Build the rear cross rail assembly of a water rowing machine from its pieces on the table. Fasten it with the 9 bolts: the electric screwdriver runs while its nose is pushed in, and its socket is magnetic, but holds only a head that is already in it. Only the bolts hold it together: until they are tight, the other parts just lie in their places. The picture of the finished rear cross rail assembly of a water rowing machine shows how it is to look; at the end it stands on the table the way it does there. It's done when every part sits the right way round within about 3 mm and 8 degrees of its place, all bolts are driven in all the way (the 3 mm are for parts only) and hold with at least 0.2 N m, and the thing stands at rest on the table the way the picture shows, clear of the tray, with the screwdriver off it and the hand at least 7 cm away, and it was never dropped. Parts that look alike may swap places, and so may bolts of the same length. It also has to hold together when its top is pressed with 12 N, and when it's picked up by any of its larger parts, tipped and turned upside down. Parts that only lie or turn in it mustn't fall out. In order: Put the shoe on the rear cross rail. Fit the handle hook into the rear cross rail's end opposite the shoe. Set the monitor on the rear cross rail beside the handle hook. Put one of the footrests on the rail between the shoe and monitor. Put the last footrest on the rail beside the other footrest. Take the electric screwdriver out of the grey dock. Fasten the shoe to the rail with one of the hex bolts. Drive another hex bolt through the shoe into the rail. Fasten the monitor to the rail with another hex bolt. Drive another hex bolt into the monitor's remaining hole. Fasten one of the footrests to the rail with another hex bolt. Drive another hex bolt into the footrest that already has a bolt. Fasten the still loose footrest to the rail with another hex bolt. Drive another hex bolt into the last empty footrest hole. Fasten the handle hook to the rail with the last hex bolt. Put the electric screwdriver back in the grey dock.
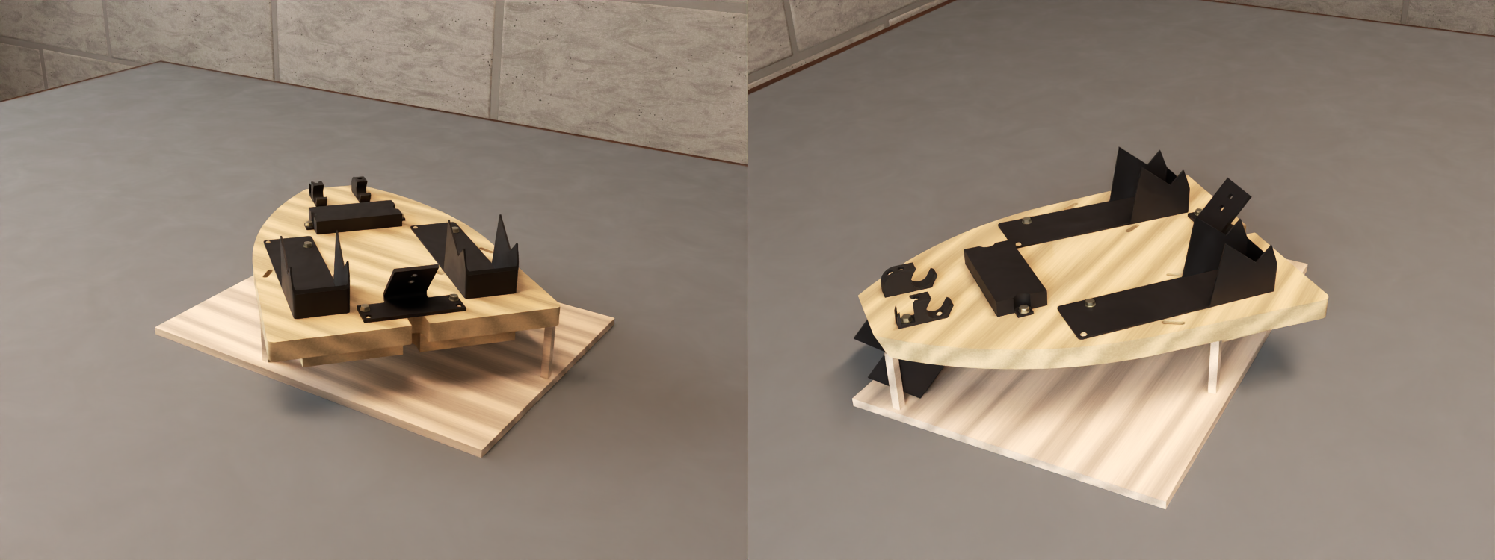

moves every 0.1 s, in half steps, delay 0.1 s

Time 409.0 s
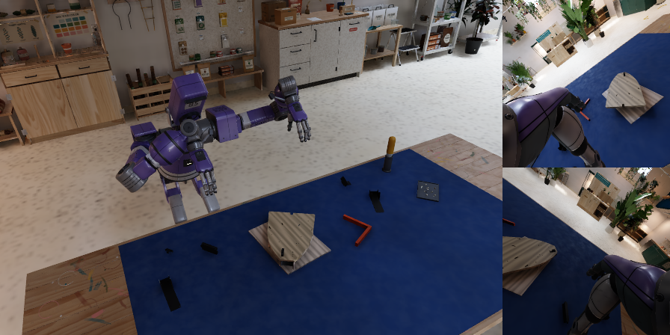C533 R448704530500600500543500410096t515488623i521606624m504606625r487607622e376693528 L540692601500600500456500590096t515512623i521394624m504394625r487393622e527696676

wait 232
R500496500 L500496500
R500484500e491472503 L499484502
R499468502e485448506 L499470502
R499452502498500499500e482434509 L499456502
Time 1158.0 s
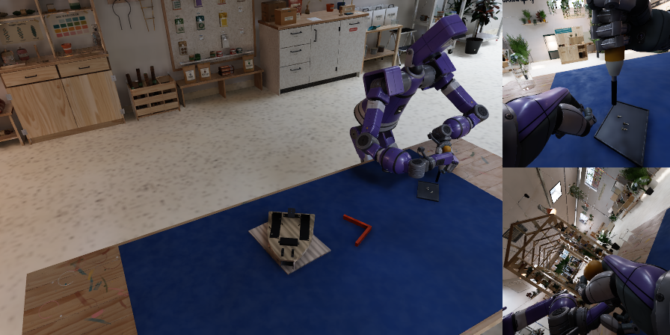C533 R717723613541494591591498459000t536563603i520536570m506535569r491532563e635732641 L725766617465589471453510587000t535435602i521458564m505460564r490462558e794724694

hold
hold
Rm499510491
hold
hold
hold
hold
hold
Rm500510492r499509490
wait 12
R495508496m501510491
R489520494
R484530491496502499500
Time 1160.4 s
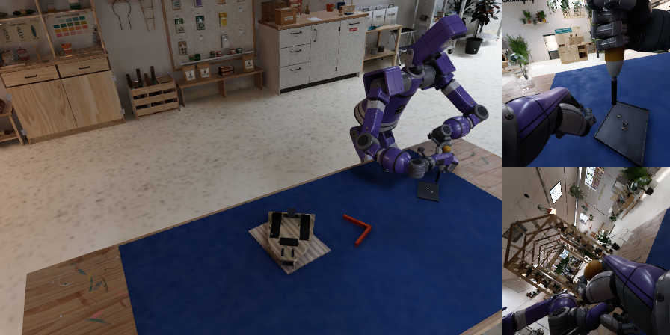C533 R716724613541494591591498459000t536563603i520536570m505535569r491532563e635732641 L725766617465589470453510587000t535435602i521458564m505460564r490462558e794724694

R482534490
R485532493r500509490
R492528498497500501500m500510492
R499518502
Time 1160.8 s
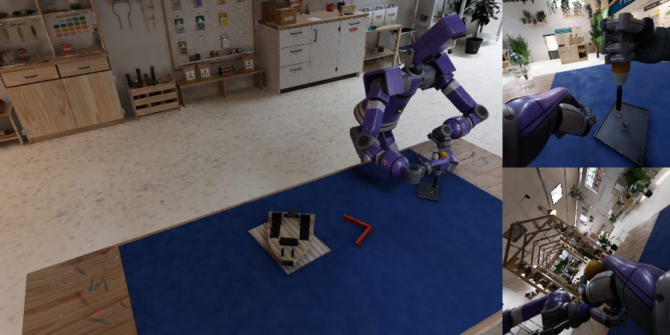C533 R713731611542495591591497458000t536563603i520536570m506534569r491532563e636733642 L724766617465589471453510587000t535435602i521458564m505460564r490462558e794724694

hold
hold
hold
hold
Ri501509488m499510492
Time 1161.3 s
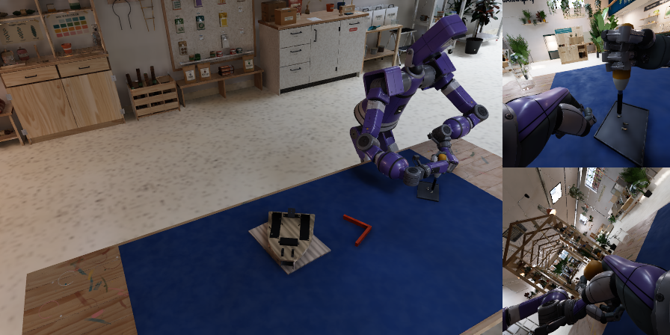C533 R713733611542495591591497458000t536563603i520536570m505535569r491532563e636733642 L725766617465589471453510587000t535435602i521458564m505460564r490462558e794724694

hold
hold
Rm500510491
hold
Rr499509490
hold
hold
hold
Ri501508487
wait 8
R500502500
R500508500
R500510500r500509489
R501508498
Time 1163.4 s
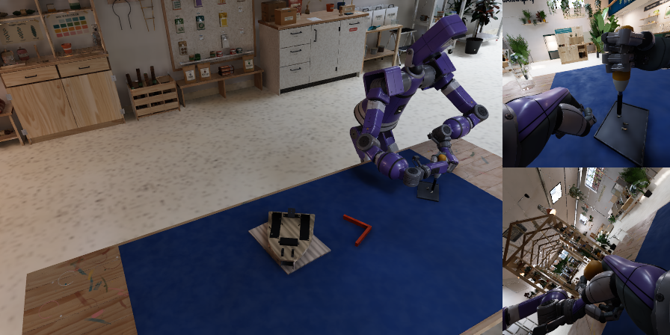C533 R713734611542495591591497458000t536563603i520536570m505535569r491532564e636733642 L725766617465589471453510587000t535435602i521458564m505460564r490462558e794724694

R501506498
R503506499
hold
R500504500
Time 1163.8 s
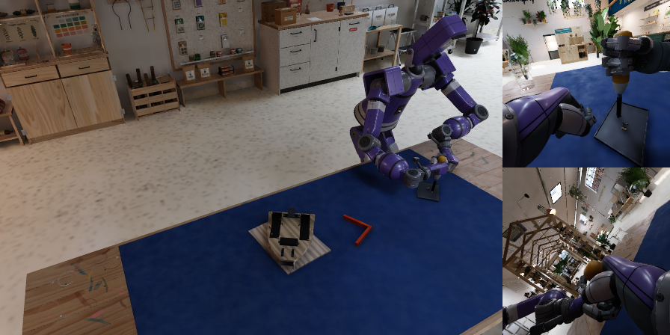C533 R713736611542495591591497458000t536563603i520536570m505534569r491532563e637733642 L725766617465589471453510587000t535435602i521458564m505460564r490462558e794724694

R500506500
R500506500
R500504500
R500498500r499509490
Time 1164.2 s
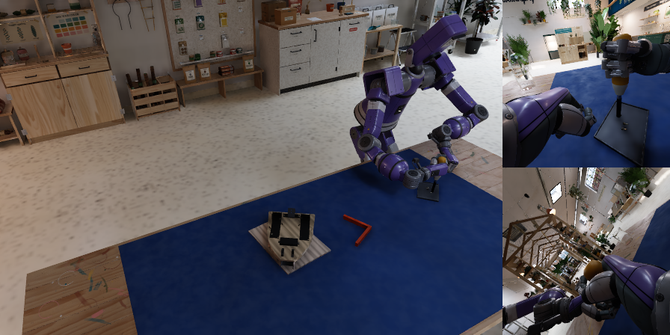C533 R713737611542496591591497458000t536563603i520536570m505534569r491532563e638734642 L725766617465589470453510587000t535435602i521458564m505460564r490462558e794724694

hold
hold
hold
hold
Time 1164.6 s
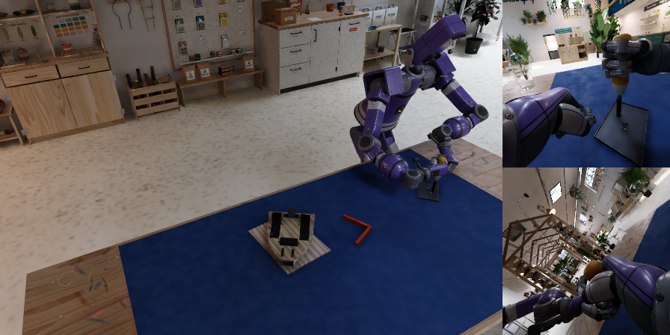C533 R713737611542496591591497458000t536563603i520536570m505534569r491532563e638734642 L725766617465589471453510587000t535435602i521458564m505460564r490462558e794724694

hold
R500500500
R497500497500504500500
R494500494500512500500
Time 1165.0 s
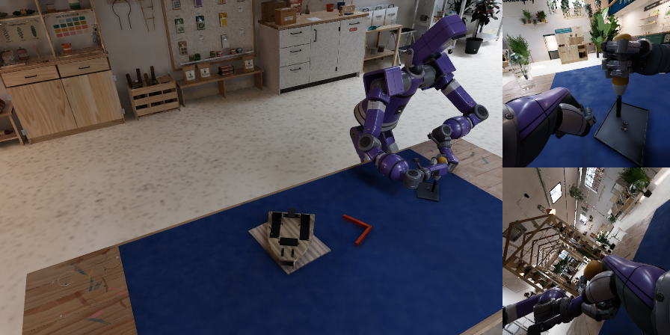C533 R713737611542495591591497458000t536563603i520536570m505535569r491532563e638734642 L725766617465589471453510587000t535435602i521458564m505460564r490462558e794724694

R489502490498520499500
R485502487497526501500
R484500484499526502500
R482500484500522500500
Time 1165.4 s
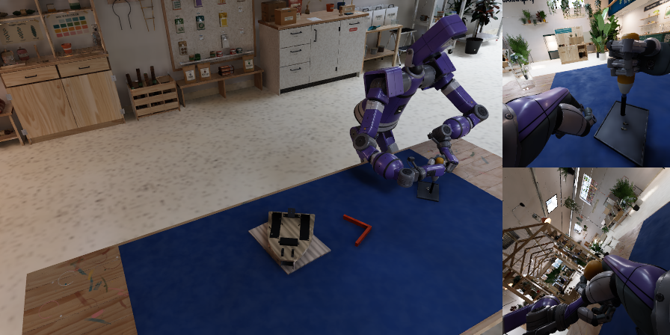C533 R711737608555496583583496445000t536563603i520536570m505535569r491532563e633735646 L725766617465589470453510587000t535435602i521458564m505460564r490462558e794724694

R480500485500518500500m501510491
R478500484500516500500
R476500484500516500500
R478500484500514500500
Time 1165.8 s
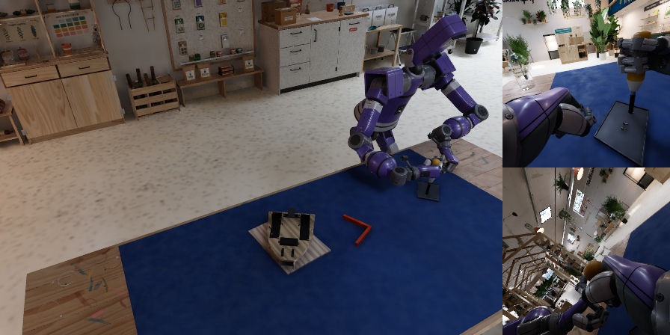C533 R708737605565496576576496435000t536563603i520536570m506534569r491532563e628735650 L725766617465589470453510587000t535435602i521458564m505460564r490462558e794724694

R478500484500514500500
R478500482500512500500m500510492
R481500487500508500500
R486500491500504500500
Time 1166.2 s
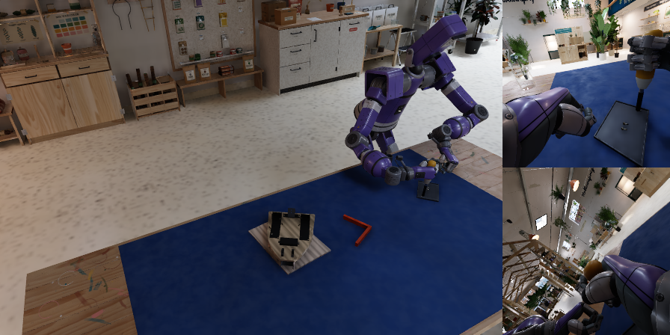C533 R703737601572496569569496428000t536563603i520536570m506535569r491532564e625735653 L725766617465589470453510587000t535435602i521458564m505460564r490462558e794724694

R489500494
R491500495m499510491
R490500497
R490500499
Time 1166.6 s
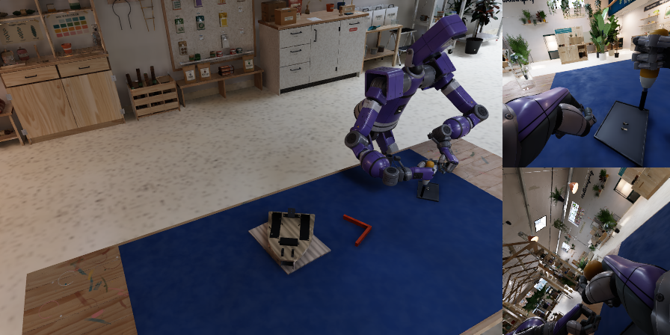C533 R701737600573495569568496427000t536563603i520536570m505535569r491532564e624735653 L725766617465589470453510587000t535435602i521458564m505460564r490462558e794724694

hold
R494502498499502502500
Rr500509489
hold
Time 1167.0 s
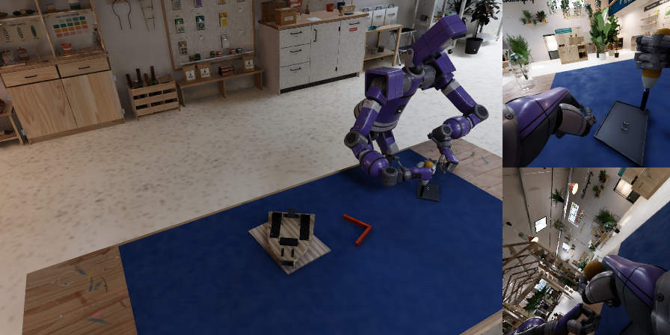C533 R700737600573495568568496427000t536563603i520536570m505535569r491532564e624735653 L725766617465589470453510587000t535435602i521458564m505460564r490462558e794724694

Re546534515
R499498497
R502494501r499509489
R508490502500496506500
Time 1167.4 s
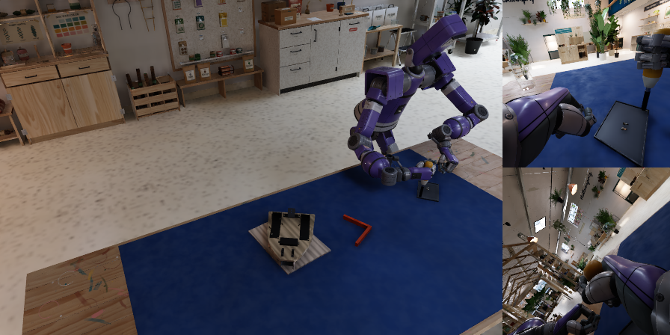C533 R700737600573495568568497426000t536563603i520536570m505534569r491532564e629739656 L725766617465589470453510587000t535435602i521458564m505460564r490462558e794724694

R522492497504492514500m500510491
R539498492508488526500
R552506490513482538500
R560512490515480545500
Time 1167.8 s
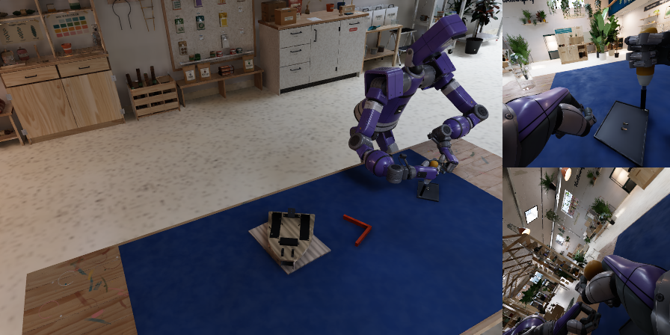C533 R705736599569501573572509431000t536563603i520536570m505534569r491532563e630737652 L725766617465589470453510587000t535435602i521458564m505460564r490462558e794724694

R562518491516480547500
R563524493516480547500
R560526497514480547500
R557530500514480547500
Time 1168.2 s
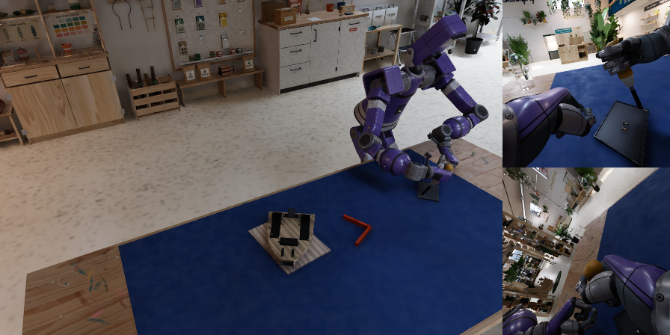C533 R718741598554511583574541446000t536563603i520536570m505534569r491532563e637729638 L725766617465589470452510587000t535435602i521458564m505460564r490462558e794724694

R554534503514478547500
R551540506514478547500
R546542509512480546500
R539544509513480544500m501510492
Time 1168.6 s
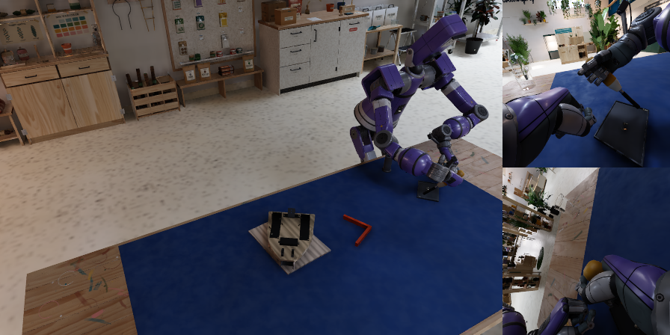C533 R728749599536515592563569464000t536563603i520536570m505534569r491532563e653722628 L725766617465589470452510587000t535435602i521458564m505460564r490462558e794724694

R529542507511482537500
R518536508507486530500r500509489
R505528504
R496522499
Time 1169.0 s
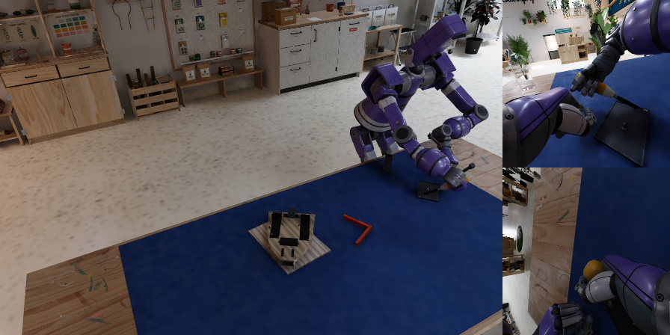C533 R733757601522514596548585476000t536563603i520536570m506534569r491532563e672714623 L725766617465589470452510587000t535435602i521458564m505460564r490462558e794724694

R494516498497500501500m500510492
R498510499
R500506500
R500502500497500501500m499510492
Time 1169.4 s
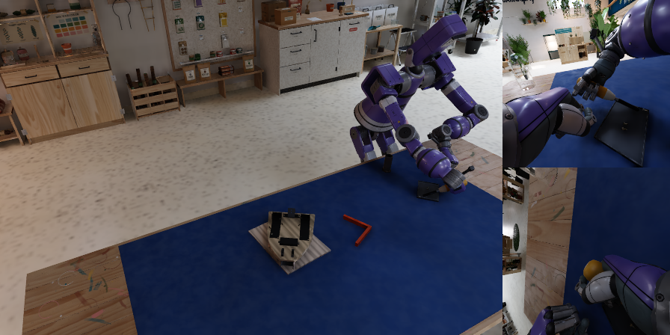C533 R732760601522515596547585476000t536563603i520536570m506534569r491532563e675713623 L725766617465589470453510587000t535435602i521458564m505460564r490462558e794724694

hold
Rr499509489
R501500498
hold
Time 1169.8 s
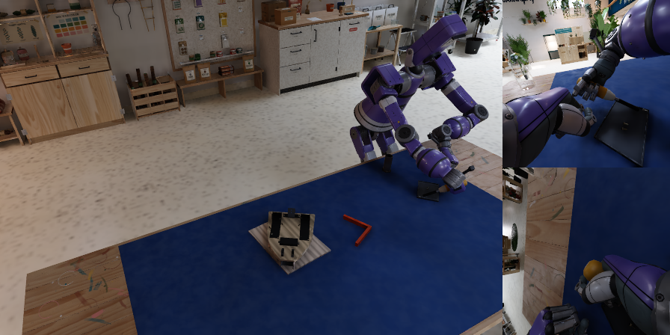C533 R732761601522516596546585476000t536563603i520536570m505534569r491532563e675713623 L725766617465589470453510587000t535435602i521458564m505460564r490462558e794724694

hold
Ri501508486
hold
hold
hold
hold
hold
hold
Rr499509490
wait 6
Rm500510492
R498500499
R496500499
R492500499
